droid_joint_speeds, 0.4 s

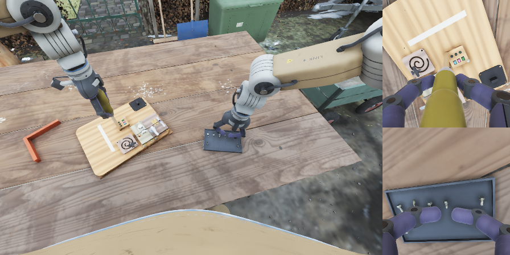R joints 96 12 -127 87 -47 5 -87, 413 -140 18, 3 12 -99, -28 -95 -12, 12, tips 0 -14 130, 0 14 131. L joints 102 33 -103 86 -83 10 -24, 439 282 150, 0 -2 -100, 97 23 0, 22, tips 0 18 145, 0 -20 146. Torso joints 477. Base. Head 0 57. Camera 91 -1 573, 54 0 -84, 0 -100 0

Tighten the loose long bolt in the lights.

[0.00, 0.00, 0.00, 0.00, 0.00, 0.00, 0.00, 0.91, 0.000, 0.000, 0.000, 0.000, 0.000, 0.000, 0.00, 0.00, 0.00, 0.00, 0.00, 0.00, 0.00, 0.95, 0.000, 0.000, 0.000, 0.000, 0.000, 0.000, 0.000, 0.000, 0.000, 0.000, 0.00, 0.00]
